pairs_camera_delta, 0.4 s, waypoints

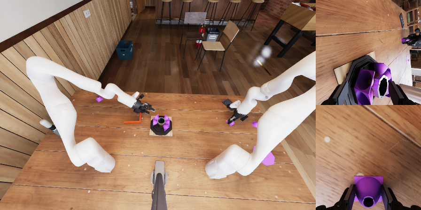R 582 125 914, 0 62 79, 86 -40 31, 45. L -59 46 871, 78 43 46, 60 -29 -74, 67. Camera 819, 0 -62 -79

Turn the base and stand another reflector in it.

R: position x=+0 y=+2 z=+1 rotation rx=-0.1 ry=-0.1 rz=+0.1 grip=-5 | L: position x=+33 y=-1 z=-21 rotation rx=+9.4 ry=-9.0 rz=+19.0 grip=+1
